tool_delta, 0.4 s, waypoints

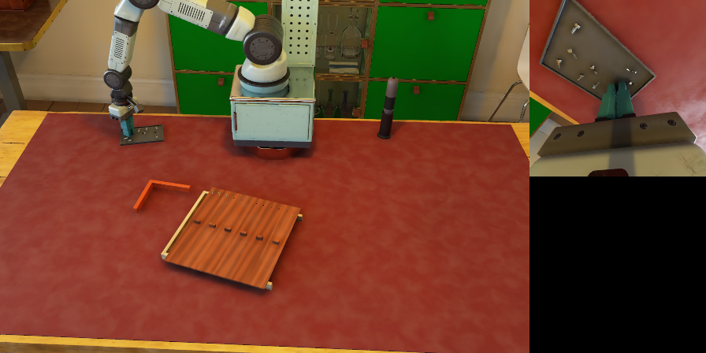R -478 1114 1576, 0 100 0, -51 0 -86, 6. Camera 1129, 0 64 77, 100 1 0

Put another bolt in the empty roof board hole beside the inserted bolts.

R535516467500505486494
